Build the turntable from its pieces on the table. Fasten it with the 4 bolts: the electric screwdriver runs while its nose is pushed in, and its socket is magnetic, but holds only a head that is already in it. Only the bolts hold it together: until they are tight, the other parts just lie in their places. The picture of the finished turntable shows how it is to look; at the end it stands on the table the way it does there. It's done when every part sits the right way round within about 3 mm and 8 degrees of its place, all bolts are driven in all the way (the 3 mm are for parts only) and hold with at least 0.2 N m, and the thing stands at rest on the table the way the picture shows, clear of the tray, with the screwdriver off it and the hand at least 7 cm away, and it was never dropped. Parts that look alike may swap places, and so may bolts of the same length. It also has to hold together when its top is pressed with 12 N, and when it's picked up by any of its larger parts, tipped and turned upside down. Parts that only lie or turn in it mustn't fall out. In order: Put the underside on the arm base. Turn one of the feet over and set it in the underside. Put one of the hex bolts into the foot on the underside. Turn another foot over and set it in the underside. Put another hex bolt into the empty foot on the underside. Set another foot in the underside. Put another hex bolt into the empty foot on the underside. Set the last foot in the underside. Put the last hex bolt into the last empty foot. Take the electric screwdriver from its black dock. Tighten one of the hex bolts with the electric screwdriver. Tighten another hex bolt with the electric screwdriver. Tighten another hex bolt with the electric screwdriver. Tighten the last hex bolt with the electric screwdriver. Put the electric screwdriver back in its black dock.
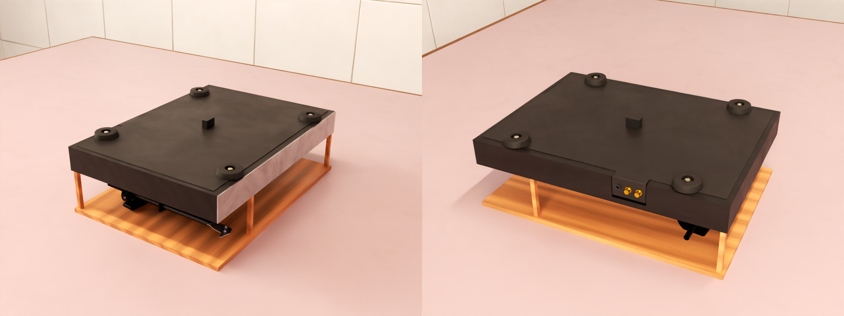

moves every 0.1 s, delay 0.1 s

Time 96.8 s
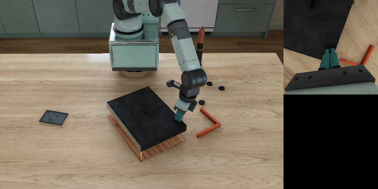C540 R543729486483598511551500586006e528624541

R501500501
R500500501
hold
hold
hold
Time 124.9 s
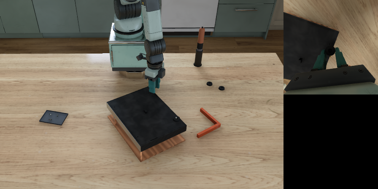C540 R519725530501600500551500586031e507591558

R500500500500500500500
hold
hold
hold
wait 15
R499502501
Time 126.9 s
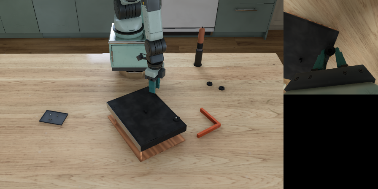C540 R519725530500600500551500586031e507591558

R497504501
R496505502
R497505502
R497505502
R497504501
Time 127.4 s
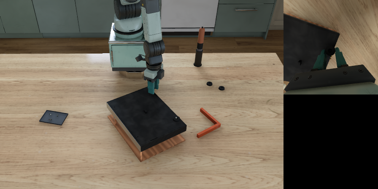C540 R518727531500600500551500586031e507592557

R497504501
R498505501
R499506501
R499506500
R500505500
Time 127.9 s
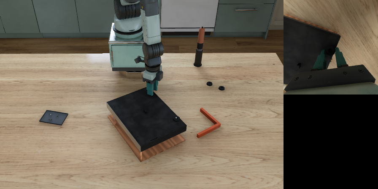C540 R517730531500600500551500586031e507593555

R500503499
R500502500
R500502500
R500502500
R500503500
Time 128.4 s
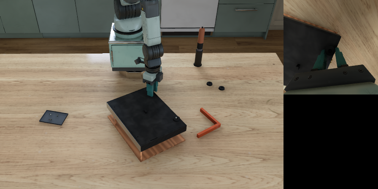C540 R517731531500600500551500586031e508595554

hold
R499502500
R499502500500500500509
hold
R500500500
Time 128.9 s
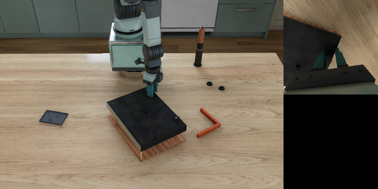C540 R517732531500600500551500586038e508595554

hold
hold
hold
hold
hold
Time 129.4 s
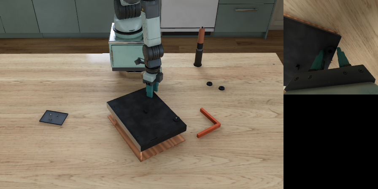C540 R517732531500600500551500586040e508595554

hold
hold
hold
hold
hold
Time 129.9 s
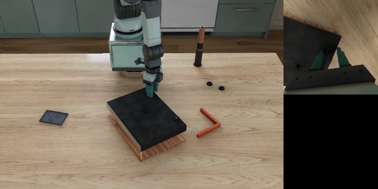C540 R517732531500600500551500586040e508595554

hold
hold
hold
hold
hold
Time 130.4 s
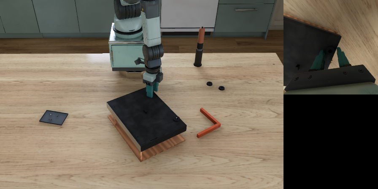C540 R517732531500600500551500586040e508595554

hold
hold
hold
hold
hold
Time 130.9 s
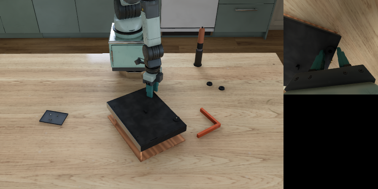C540 R517732531500600500551500586040e508595554

hold
hold
hold
hold
hold
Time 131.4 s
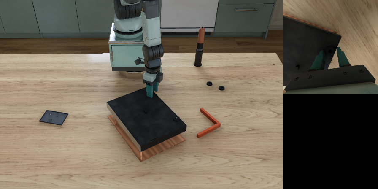C540 R517732531500600500551500586040e508595554

hold
hold
hold
hold
hold
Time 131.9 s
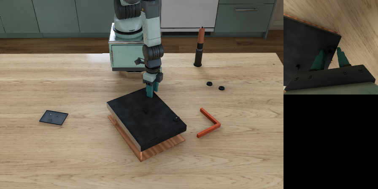C540 R517732531500600500551500586040e508595554

hold
hold
hold
hold
hold
